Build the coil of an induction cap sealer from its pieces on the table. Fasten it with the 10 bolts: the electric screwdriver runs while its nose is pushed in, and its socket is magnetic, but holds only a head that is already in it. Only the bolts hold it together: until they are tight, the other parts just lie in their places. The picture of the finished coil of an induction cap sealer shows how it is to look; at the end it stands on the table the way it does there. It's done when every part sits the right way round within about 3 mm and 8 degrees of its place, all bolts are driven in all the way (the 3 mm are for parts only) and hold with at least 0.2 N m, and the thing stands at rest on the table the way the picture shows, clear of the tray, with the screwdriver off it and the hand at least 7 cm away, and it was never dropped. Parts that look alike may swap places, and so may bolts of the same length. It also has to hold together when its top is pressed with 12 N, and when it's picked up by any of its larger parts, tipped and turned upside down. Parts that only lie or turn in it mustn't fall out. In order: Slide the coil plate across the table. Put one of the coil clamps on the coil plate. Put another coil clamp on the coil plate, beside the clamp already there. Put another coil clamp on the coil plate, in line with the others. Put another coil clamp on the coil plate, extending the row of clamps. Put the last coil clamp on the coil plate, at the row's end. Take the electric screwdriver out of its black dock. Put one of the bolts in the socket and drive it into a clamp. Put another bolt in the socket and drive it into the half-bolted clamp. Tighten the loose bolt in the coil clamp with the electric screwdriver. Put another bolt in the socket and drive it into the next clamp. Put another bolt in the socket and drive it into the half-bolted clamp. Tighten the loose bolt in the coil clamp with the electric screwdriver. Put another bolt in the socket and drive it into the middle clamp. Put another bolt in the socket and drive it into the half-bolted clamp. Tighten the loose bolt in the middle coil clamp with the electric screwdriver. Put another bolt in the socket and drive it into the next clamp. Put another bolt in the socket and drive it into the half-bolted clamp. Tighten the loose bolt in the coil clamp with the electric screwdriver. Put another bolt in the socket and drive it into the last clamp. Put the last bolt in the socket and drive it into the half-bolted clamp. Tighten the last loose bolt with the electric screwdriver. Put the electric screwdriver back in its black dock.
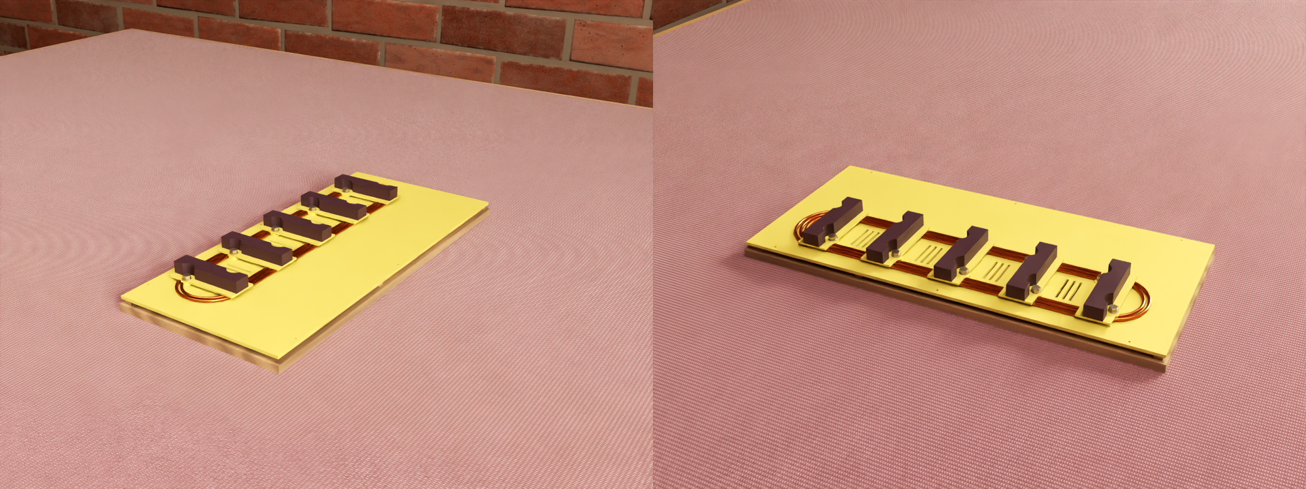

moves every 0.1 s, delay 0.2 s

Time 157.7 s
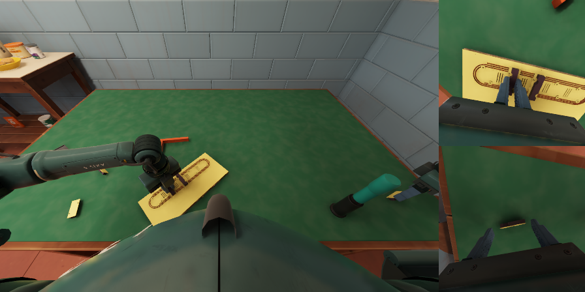C548 R658622303500600500408500461078e634541236 L454626308499600501568500573012e385562281 E500548

hold
hold
hold
hold
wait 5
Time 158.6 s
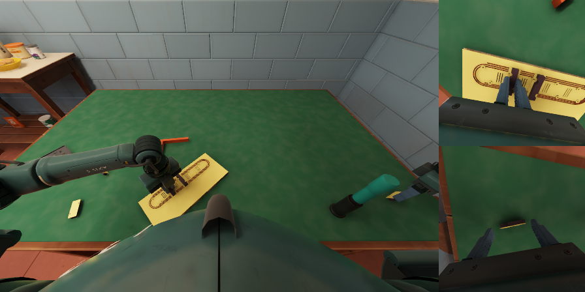C548 R658623303500600500408500461078e634541237 L454627308499600500568500573012e385567279 E500548

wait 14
L500500500500500500514
L500500500500500500512
hold
hold
hold
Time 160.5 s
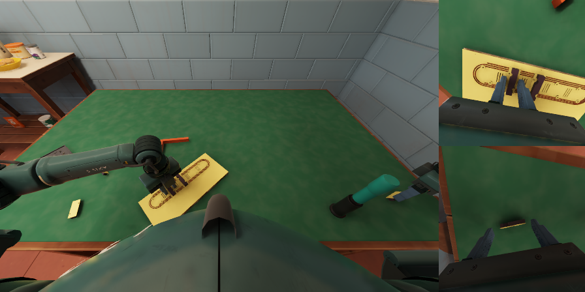C548 R658623303500600500408500461078e634541237 L454627308499600500568500573024e385567279 E500548

hold
hold
hold
hold
Le500506497
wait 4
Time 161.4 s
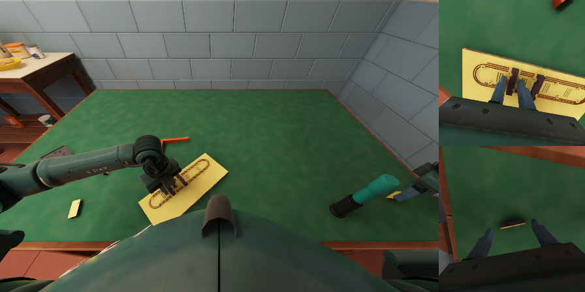C548 R658623303500600500408500461078e634541237 L454626308499600500568500573024e385568278 E500548

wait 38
R500501500
R498505501
R497510503
R498512503
R500513501
R500512500
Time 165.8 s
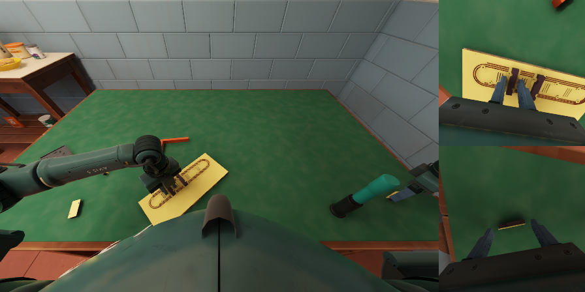C548 R657625304500600500408500461078e634541238 L454627308499600500568500573024e385568278 E500548

R500509500
R500505500
hold
hold
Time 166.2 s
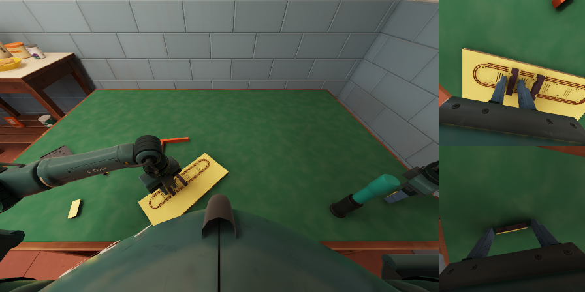C548 R657630304500600500408500461078e634541240 L454627308499600500568500573024e385568278 E500548

R500500500500500500460
R500500500500500500460
R500500500500500500460
R500500500500500500460
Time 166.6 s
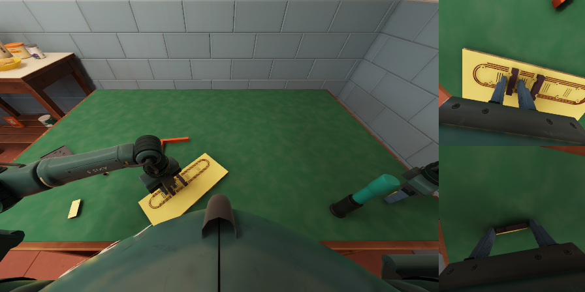C548 R657630304500600500408500461069e634541241 L454627308499600500568500573024e385568278 E500548

R500500500500500500490
R500500500500500500490
R500500500500500500490
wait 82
R500496500 L500496500
R500487500 L500488500
R499476500500499500500 L500478500500501499500
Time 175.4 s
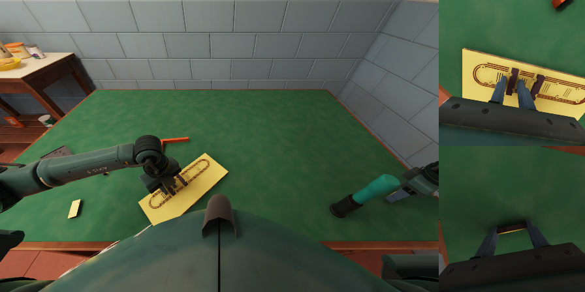C548 R657630304500600500408500461058e634541241 L454627308499600500568500573024e385568278 E500548

R498465500500498500500 L502468501499502497500
R495460500499494500500 L506463504497505494506
R489460501499487500500 L511462506495509489500
R484463502500480500500 L515465508493512484500
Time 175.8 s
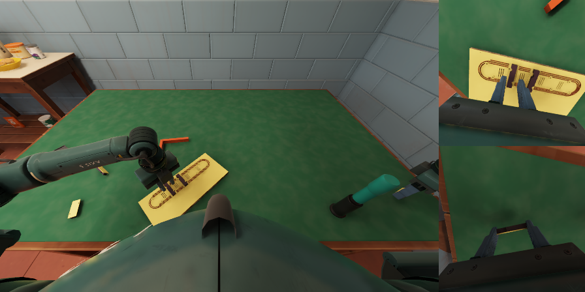C548 R656620304500600501409500460058e634541236 L454618309501600500569499572024e384565279 E500548

R479467502500474500500 L519468510492514480500
R475470503499470500500 L522468513492516477500
R474471503499469500500 L522468513493517475500
R474471502500469501500e500503498 L522468513495516474500
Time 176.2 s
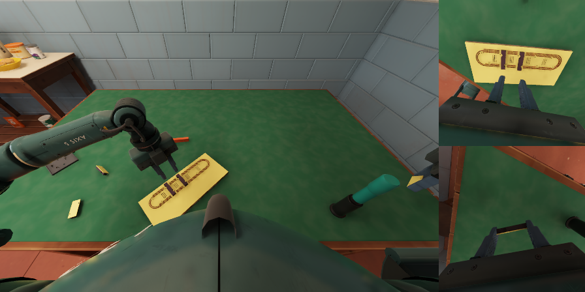C548 R650604304500600501423501436058e634541231 L460602312522597489579489560030e384561281 E500548

R474471502500469501500 L521468512496514474500
R474471502500469500500 L521467513497514473500
R474472503500469501500 L520467513499513473500
R472475503500469502500 L520468512500511473500
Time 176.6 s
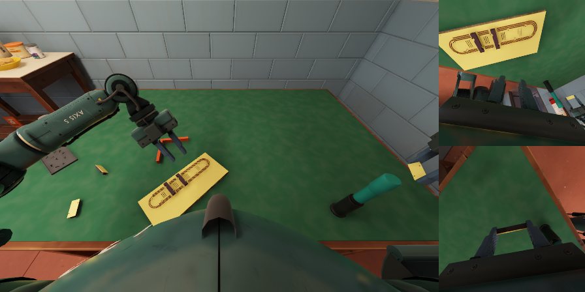C548 R638590305500600500460500409058e632540230 L469587320552581472583462541030e386562287 E500548

R469478503500470503500 L520470511500509474500
R466482504501470504500 L520476508501507478500
R462485505501469506500 L521485503501505483500
R460488504502470508500 L521495498500503489500
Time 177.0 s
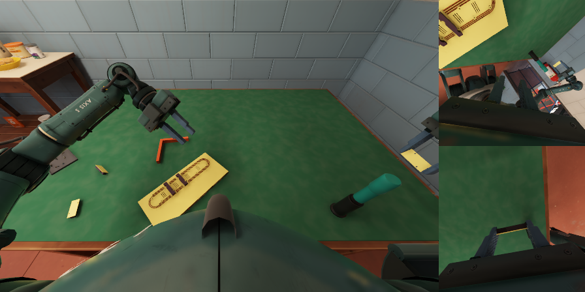C548 R626579307498600500505500400058e632539233 L478572325573555460567432528030e393566291 E500548

R457492504503471509500 L522503494500502494500
R454496504504472510500 L519506491
R450500504505472512500 L514506492500500499500
R449501504506472513500e499494510 L508504495
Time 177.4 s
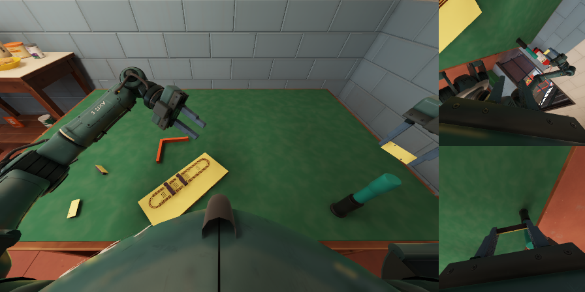C548 R608573309488599501548507412058e632538238 L487569324580541456555420524030e398570293 E500548

R449502504508472513500 L504502498
R449502504509473513500
R448502505510474513500e498495514
R448501506511474513500
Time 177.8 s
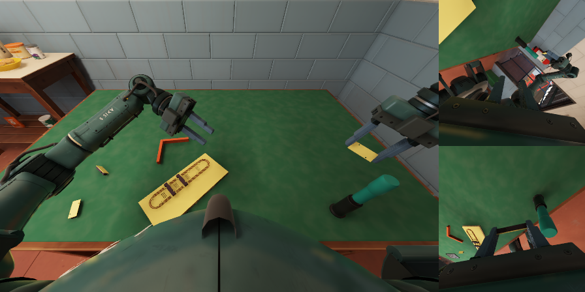C548 R588575310470595500578524442058e633537242 L492572320580541457554420525030e401573290 E500548

R449501505513475513500
R449502505514475514500e496497517
R450501505515476514500 Le499502501
R450500505517477513500e494496521
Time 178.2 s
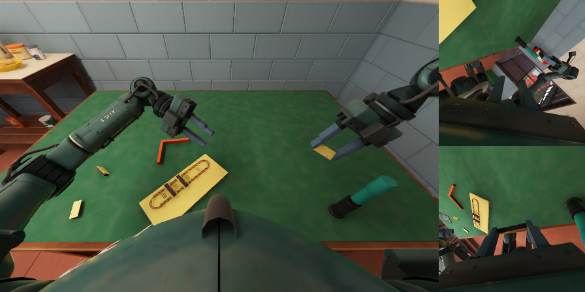C548 R565577312453588500587546482058e632537250 L492574320580541457554420525030e401574290 E500548

R449500506518478513500 Le499502501
R449500506519479513500e491497525
R450502505519480513500 L500501500500500500500
R451499506521480513500
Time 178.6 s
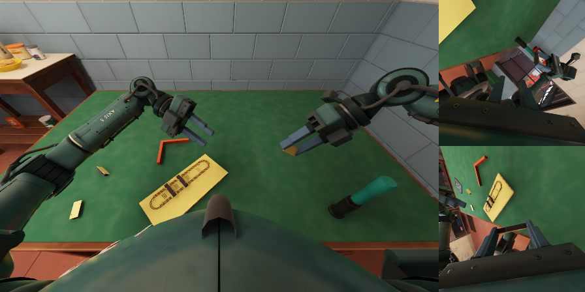C548 R544578315436577500575562525058e631537261 L492574320581541457554420525030e401574289 E500548

R451501505522481513500
R451501506522483513500
R451500506522484513500e482511530
R455500505520487511500
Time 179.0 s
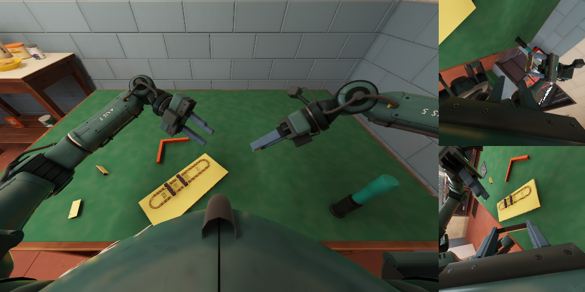C548 R521576316423564500550560563058e624537272 L492573320580541457554420525030e400573290 E500548

R462501504514492508500
R471500502508496505500
R480500501
R489500501
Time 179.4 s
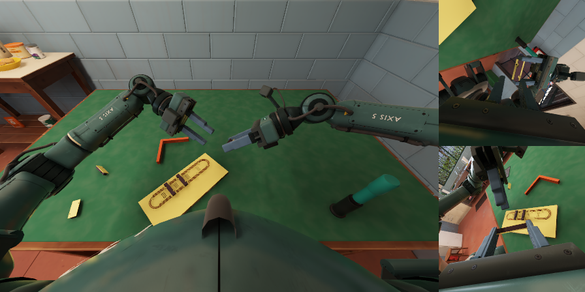C548 R502576317414551499527546585058e616541284 L492572320580541457554420525030e400573290 E500548

R495500501
hold
R500500500
hold
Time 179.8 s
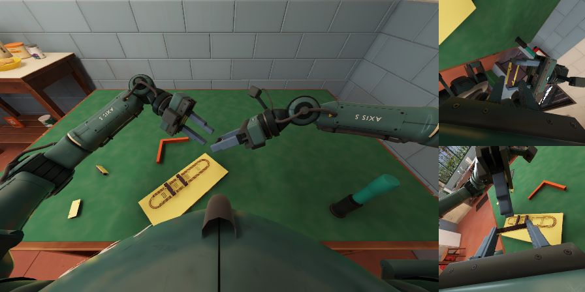C548 R496576318413550500525544587058e612542288 L492572320580541457554420525030e400573290 E500548

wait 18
L501501500
L505503498500500501500
L509505496500500502500
L510506495
L509506495
